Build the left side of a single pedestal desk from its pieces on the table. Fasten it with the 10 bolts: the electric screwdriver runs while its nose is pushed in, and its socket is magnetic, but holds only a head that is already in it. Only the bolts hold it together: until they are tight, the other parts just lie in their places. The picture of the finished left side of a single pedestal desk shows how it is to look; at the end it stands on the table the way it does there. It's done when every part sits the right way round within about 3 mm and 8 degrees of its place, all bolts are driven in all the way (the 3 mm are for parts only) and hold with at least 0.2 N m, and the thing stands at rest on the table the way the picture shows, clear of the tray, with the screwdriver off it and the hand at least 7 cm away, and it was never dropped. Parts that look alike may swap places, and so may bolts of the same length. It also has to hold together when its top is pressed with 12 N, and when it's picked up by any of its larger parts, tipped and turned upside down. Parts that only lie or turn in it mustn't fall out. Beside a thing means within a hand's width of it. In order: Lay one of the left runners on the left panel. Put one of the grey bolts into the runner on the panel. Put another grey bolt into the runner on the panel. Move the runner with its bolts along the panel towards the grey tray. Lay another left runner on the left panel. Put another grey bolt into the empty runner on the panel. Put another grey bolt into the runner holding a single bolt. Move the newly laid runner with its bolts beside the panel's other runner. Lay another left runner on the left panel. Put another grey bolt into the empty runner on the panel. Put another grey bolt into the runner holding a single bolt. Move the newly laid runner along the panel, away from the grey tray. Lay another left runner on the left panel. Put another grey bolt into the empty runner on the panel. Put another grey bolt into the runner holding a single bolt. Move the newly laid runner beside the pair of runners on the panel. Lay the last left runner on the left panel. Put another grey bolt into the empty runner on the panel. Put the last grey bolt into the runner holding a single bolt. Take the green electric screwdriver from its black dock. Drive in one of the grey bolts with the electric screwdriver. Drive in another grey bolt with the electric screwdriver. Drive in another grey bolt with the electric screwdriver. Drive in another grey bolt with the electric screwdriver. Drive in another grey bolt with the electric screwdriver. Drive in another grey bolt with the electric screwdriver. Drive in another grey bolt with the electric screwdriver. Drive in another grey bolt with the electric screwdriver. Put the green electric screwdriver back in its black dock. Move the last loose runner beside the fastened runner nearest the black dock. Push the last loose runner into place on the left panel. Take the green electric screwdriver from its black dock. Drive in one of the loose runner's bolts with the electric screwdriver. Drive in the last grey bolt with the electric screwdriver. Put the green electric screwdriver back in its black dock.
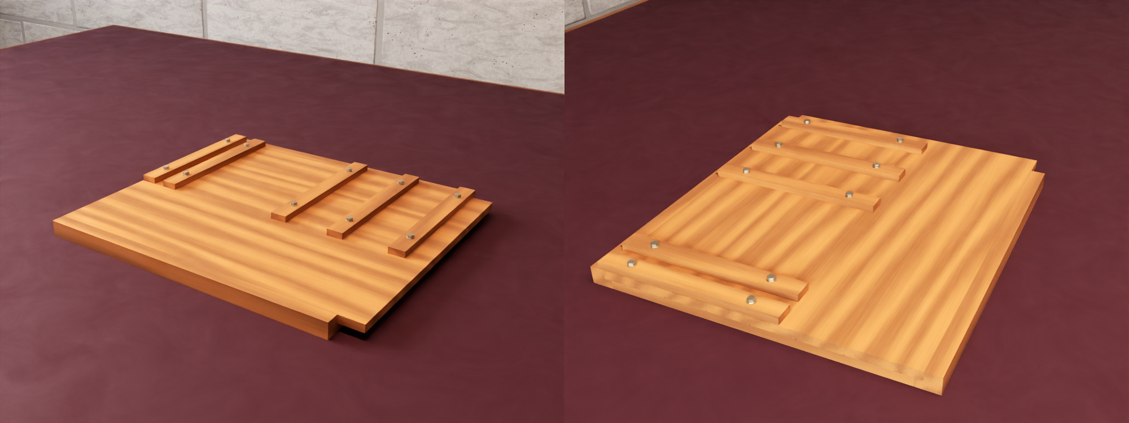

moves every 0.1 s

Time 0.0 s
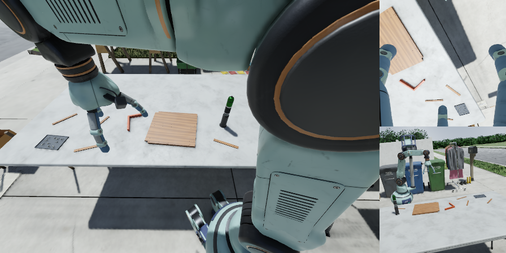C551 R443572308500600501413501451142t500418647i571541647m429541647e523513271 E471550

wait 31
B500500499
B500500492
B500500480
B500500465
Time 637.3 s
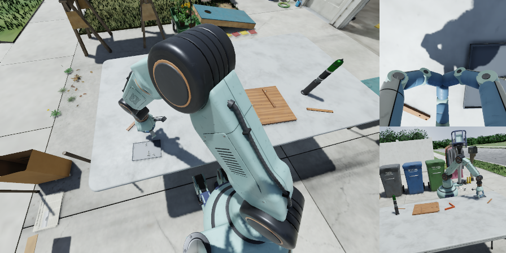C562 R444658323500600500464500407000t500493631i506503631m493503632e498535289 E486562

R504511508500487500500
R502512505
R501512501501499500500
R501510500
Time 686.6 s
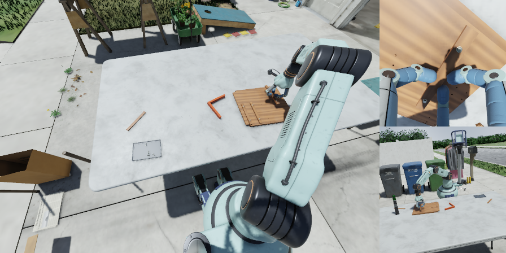C562 R626653384500600500598500521017t500482632i512508631m486509631e584556316 E486562

hold
hold
Rm500498499
hold
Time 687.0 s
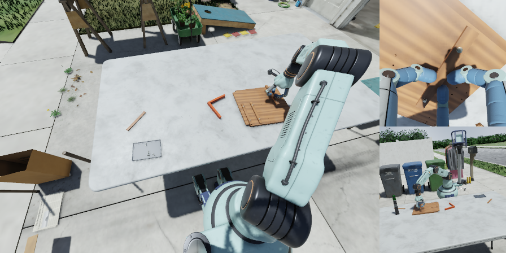C562 R626653384500600500598500521017t500482632i513508632m486508632e584556316 E486562

Ri501498500
hold
hold
R502500498
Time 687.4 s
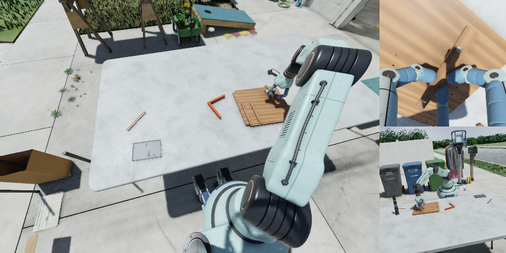C562 R626653384500600500598500521017t500482632i513508632m486509632e584556316 E486562

R505500496
R508500495
R511500493500501500500
R515500490
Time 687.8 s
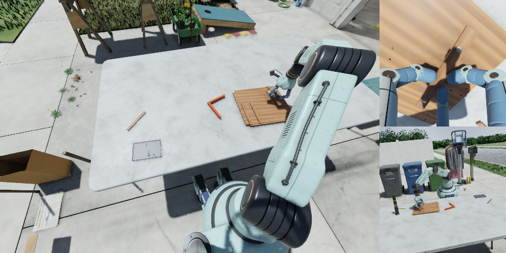C562 R629653382500600500598500521017t500482632i513508632m486509632e586556315 E486562

R518500488500501500500
R520501487500501500500
R521501486500501500500
R521501486500502500500
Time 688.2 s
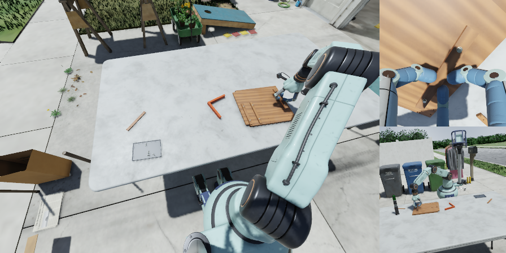C562 R638653376499600500598501519017t500482632i513508632m486509632e590556313 E486562

R521500486
R520500487500501500500
R520501487
R519502487500501500500
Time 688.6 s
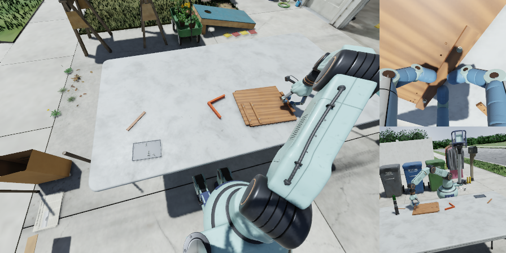C562 R647654370499600500598501518017t500482632i513508632m486509632e595556310 E486562

R517503488499502500500
R514504490m501498499
R511506492500501500500
R507506495
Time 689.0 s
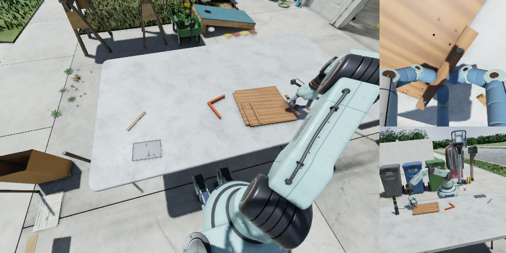C562 R653655366499600500599501515017t500482632i513508632m486509632e599558309 E486562

R504506497
R502506498
R500504499
R500502500
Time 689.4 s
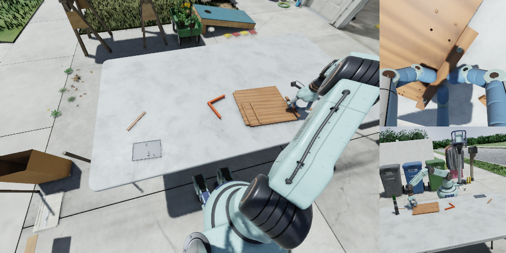C562 R654658365499600500599501515017t500482632i513508632m486509632e600559309 E486562

hold
hold
hold
R500500500500500501500
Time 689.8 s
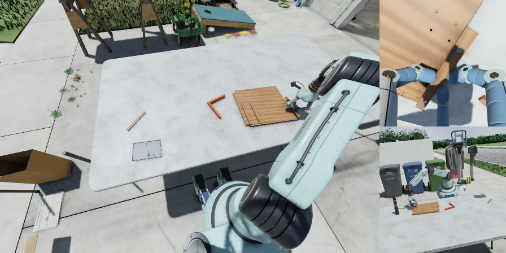C562 R654658365499600500599501515017t500482632i513508632m486509632e600559309 E486562

hold
hold
hold
hold
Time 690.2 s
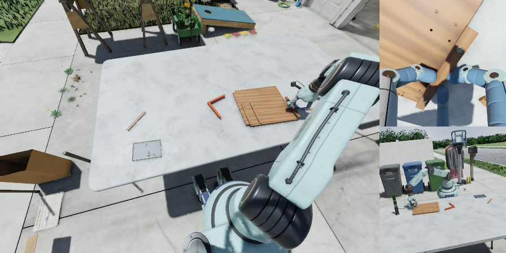C562 R654658365498600500599502515017t500482632i513508632m486509632e600560309 E486562

hold
hold
hold
hold
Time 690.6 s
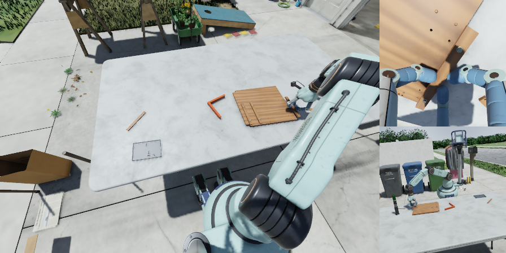C562 R654658365498600500599502515017t500482632i513508632m486509632e600560309 E486562

hold
hold
hold
hold
hold
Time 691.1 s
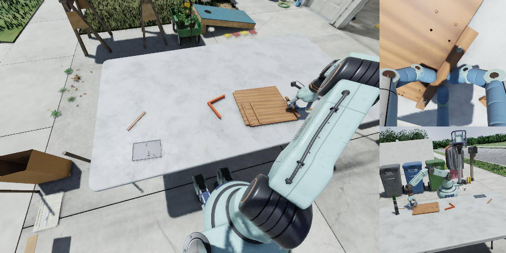C562 R654658365498600500599502515017t500482632i513508632m486509632e600560309 E486562

hold
hold
hold
hold
hold
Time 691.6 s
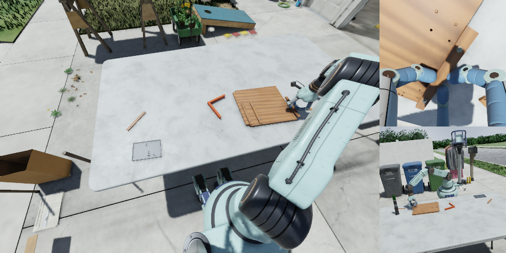C562 R654658365498600500599502515017t500482632i513508632m486509632e600560309 E486562

Rm501498498
hold
hold
Rm501498499
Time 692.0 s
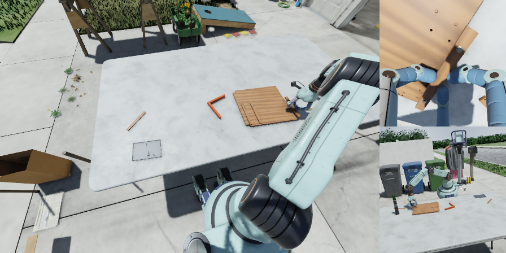C562 R654658365498600500599502515017t500482632i513508632m486509631e600560309 E486562

hold
hold
hold
hold
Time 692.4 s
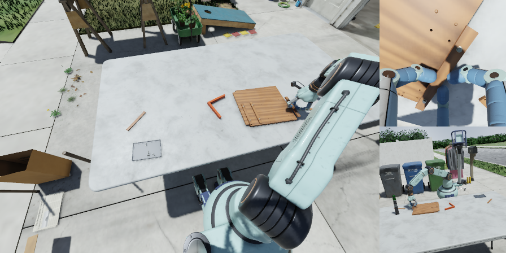C562 R654658365498600500599502515017t500482632i513508632m486509631e600560309 E486562

hold
hold
hold
hold
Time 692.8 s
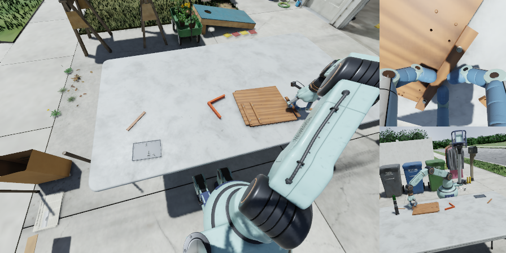C562 R654658365498600500599502515017t500482632i513508632m486509631e600560309 E486562

hold
Rm500498500
hold
hold
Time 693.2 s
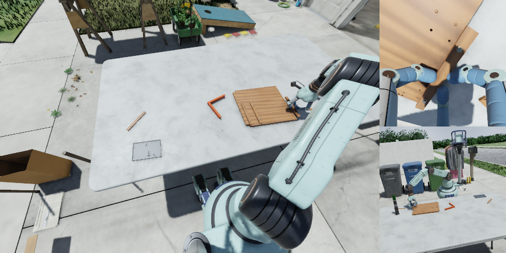C562 R654658365498600500599502515017t500482632i513508632m486509631e600560309 E486562

hold
R498500500
R494500499
R492500499
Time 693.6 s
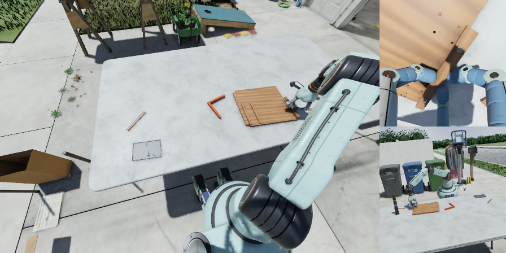C562 R653658364498600500599502515017t500482632i513508632m486509631e599559309 E486562

R492501499
R495501499
hold
hold
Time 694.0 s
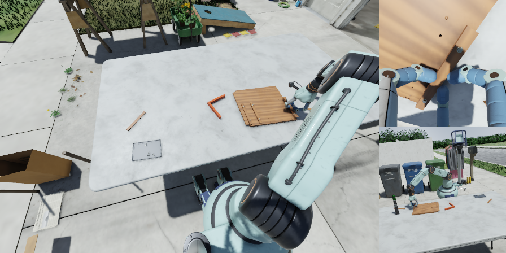C562 R651658364498600500599502515017t500482632i513508632m486509631e598557309 E486562

hold
hold
hold
hold
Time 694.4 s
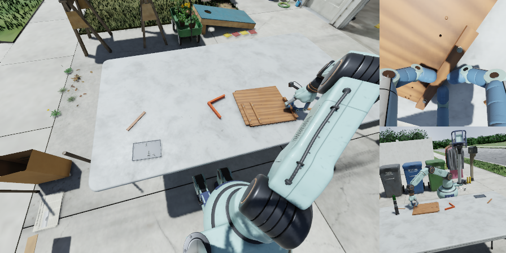C562 R651658364498600500599502515017t500482632i513508632m486509631e598557309 E486562

hold
hold
hold
hold
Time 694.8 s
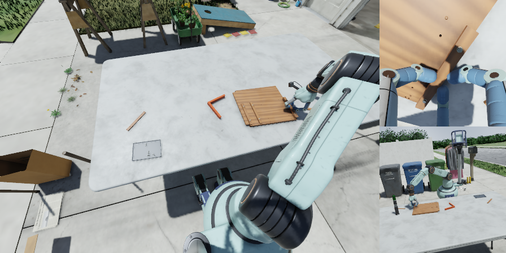C562 R651658364498600500599502515017t500482632i513508632m486509631e598557309 E486562

hold
R500501500
R500502500
R500502500
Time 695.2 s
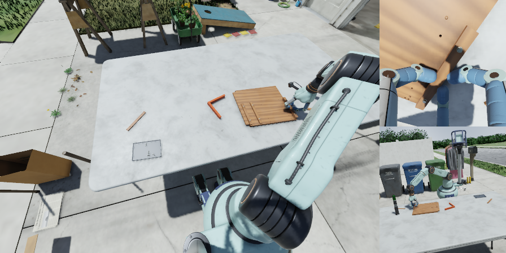C562 R651659364498600500599502515017t500482632i513508632m486509632e598557309 E486562

R500503500
R500503500
R500503500
R500503500
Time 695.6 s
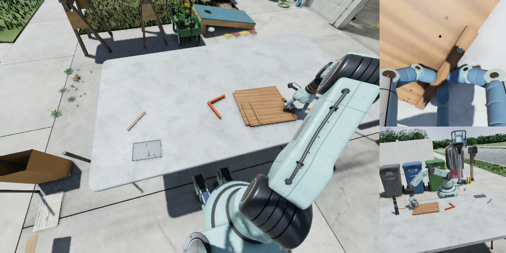C562 R651660364498600500599502515017t500482632i513508632m486509632e598558309 E486562

R500502500
R500502500
R500501500
hold
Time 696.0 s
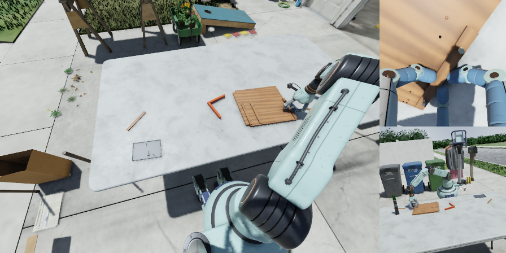C562 R651661364498600500599502515017t500482632i513508632m486509632e598558309 E486562

hold
hold
hold
hold
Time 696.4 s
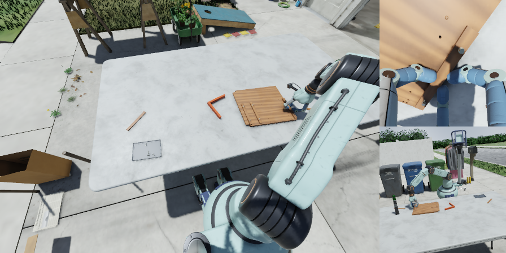C562 R651661364498600500599502515017t500482632i513508632m486508632e598558309 E486562

hold
hold
hold
hold
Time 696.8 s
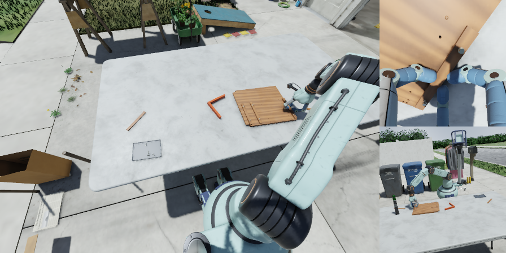C562 R651661364498600500599502515017t500482632i513508632m486509632e598558309 E486562

hold
R500499500t500503498i500499500
Rt500501499m500499500
R500499500t500499500i501500500m499500500
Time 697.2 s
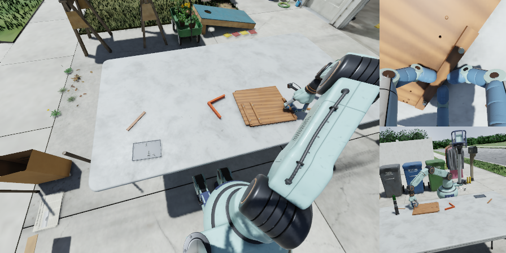C562 R651660364498600500599502515018t500481632i513508632m486509632e598558309 E486562

Rt500497500i503502500m497502500
Rt500497500
Ri503502500
Ri503501500
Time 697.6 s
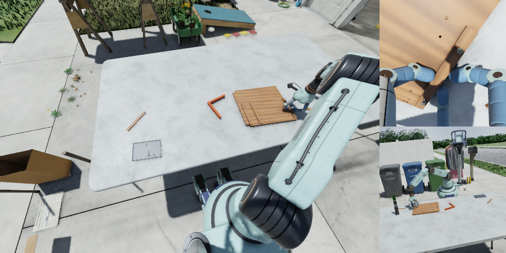C562 R651660364498600500599502515024t500478632i516510632m483510632e598558309 E486562

Rm499500501
R500499500i501500501m499500501
R500495500t500501500i501500501
R500491500t500496500i505502500m495503500
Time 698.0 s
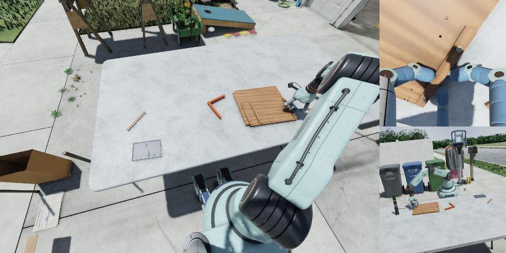C562 R651659364498600500599502515026t500479632i518511633m482510633e598558309 E486562

R500482500t500494500i506503500m493504500
R500474500t500494500i505503500
R500481499
R500492500
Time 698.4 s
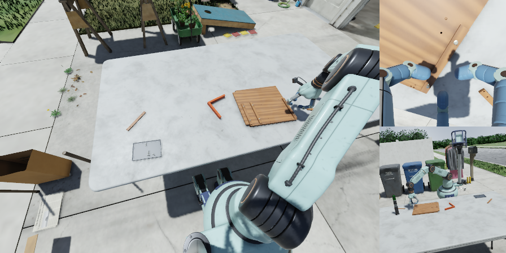C562 R651651364498600500599502515039t500472632i524513633m476514633e597553307 E486562

hold
hold
hold
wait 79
R502499499500503499500
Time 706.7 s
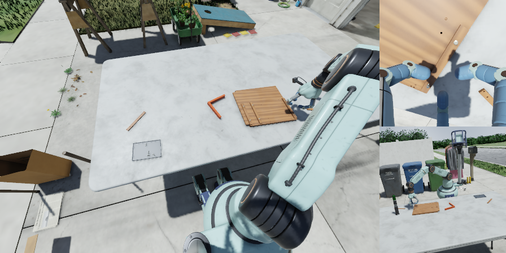C562 R651651364498600500599502515040t500472632i524514633m475514633e597553307 E486562

R504497497500508499500t500498500i502501500m499501500
R508495494500514500500
R513493492500521500500
R517490490499527500500m499500500
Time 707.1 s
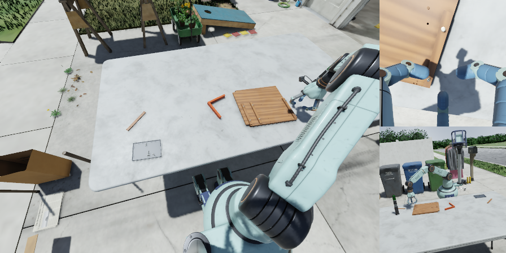C562 R655648361499600500599501488043t500470632i526515633m475515633e598553306 E486562

R519488488499532500500
R521488487500535500500
R522487487500536499500
R520489487499533499500
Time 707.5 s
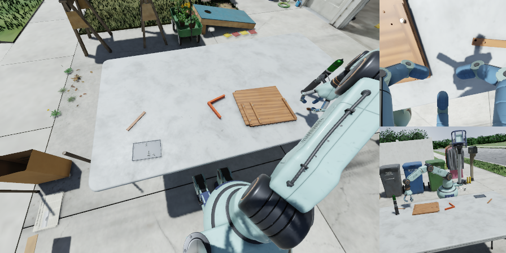C562 R665642356500600500580500440044t500470632i526515633m474515633e602552302 E486562

R516491489500528500500
R512493492500520500500
R508495495500513499500
R505497498500508499500
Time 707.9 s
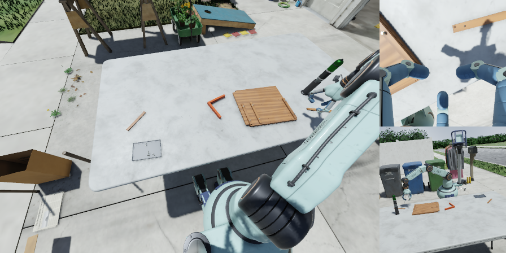C562 R669640352500600500560500420044t500470632i526515633m474515633e605552300 E486562

hold
R500500500
hold
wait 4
B500498500
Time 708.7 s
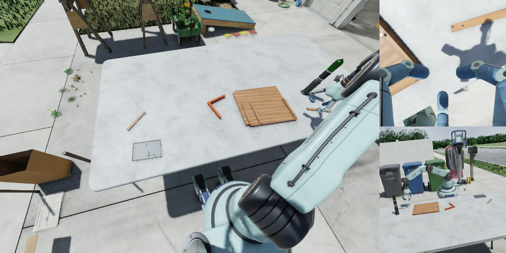C562 R670639352500600500559500419044t500470632i526515633m474515633e605552300 E486562

B500492500
B500485500
B500478500
B500472500
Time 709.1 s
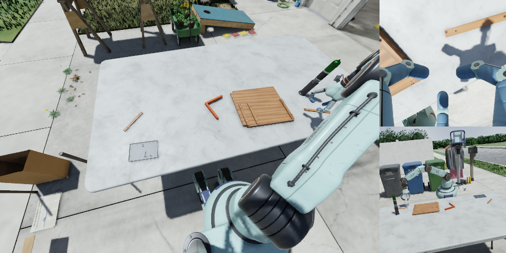C562 R670639352501600500559500419044t500470632i526515633m474515633e605552300 E486562

B500469500
B500469500
B500471500
B500475500
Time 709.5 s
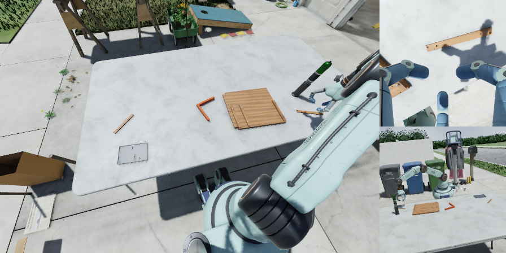C562 R670640352500600500559500419044t500470632i526515633m474515633e604552300 E486562

B500481500
B500489500
hold
hold
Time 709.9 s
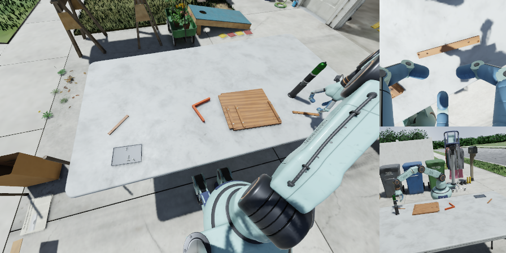C562 R670640352500600500559500419044t500470632i526515633m474515633e604552300 E486562

hold
hold
hold
hold
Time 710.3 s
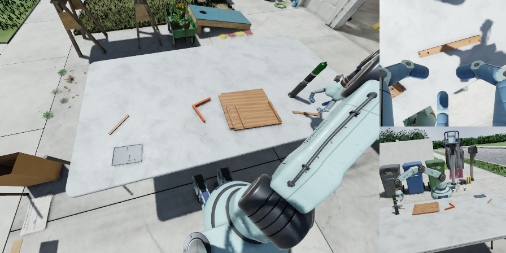C562 R670639352500600500559500419044t500470632i526515633m474515633e605552300 E486562

hold
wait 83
R498503501500496500500
R495508502500491500500t500503500i498499500m502499500
R489516505500483500500i497499499m503499499
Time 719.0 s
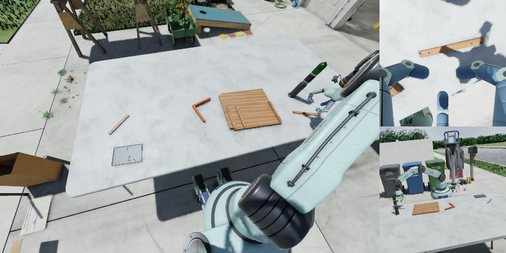C562 R669641353500600500564500423043t500471632i526514633m474515633e604552301 E486562

R484523507500474500500t500506498i493496497m507496497
R481528508500469500500t500509496i488493493m512493493
R479530509500466500500t500512495i485491491m515491491
R481528508500469500500t500511495i487492492m513492492
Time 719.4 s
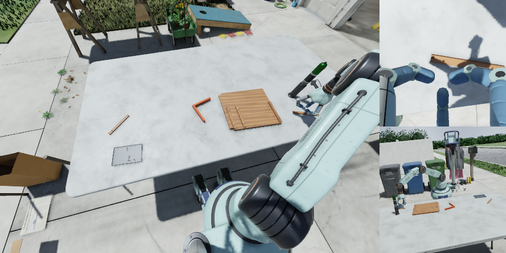C562 R661653356500600500591500459018t500481629i514508627m486508626e602554304 E486562

R485526507500475500500t500507498i492496497m508496497
R490521504500483500500t500492506i510506509m490506509
R495516502500491500500
R498511500t500492504
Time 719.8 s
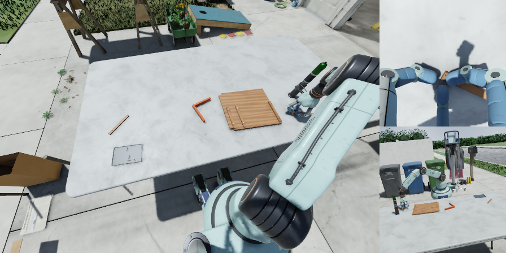C562 R656662358500600499599500486021t500479632i515509631m484509631e601557307 E486562

R499506500
R500503500501500500500
hold
hold
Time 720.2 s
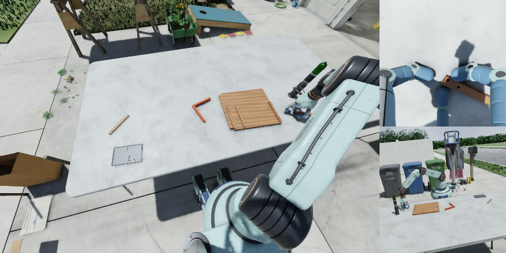C562 R656664358500600500599500486029t500477632i519511633m480511633e601558307 E486562

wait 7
Rt500501500i499499499m501499499
R500501500t500503499i496498498m504498498
Rt500503499
R500501501
